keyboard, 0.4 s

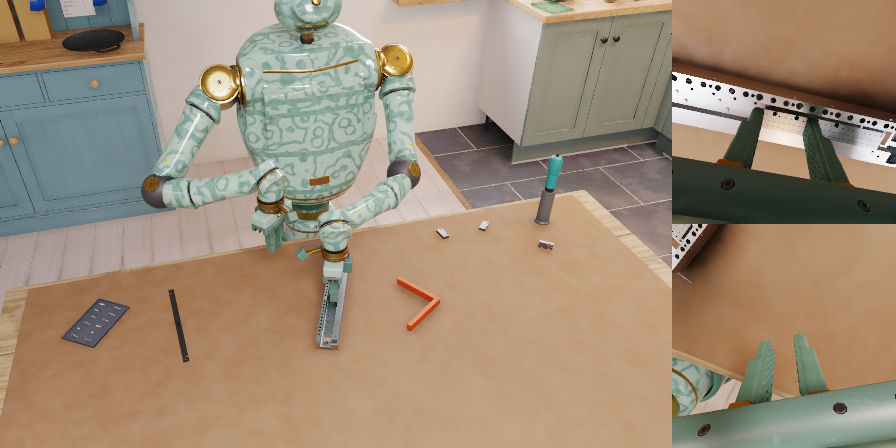R -176 989 1244, 0 100 0, -57 0 -82, 21. L -18 1078 1159, -1 100 -1, 10 1 99, 40. Base. Camera 1108, -1 60 80, 100 1 0

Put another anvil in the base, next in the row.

L> a1 z15
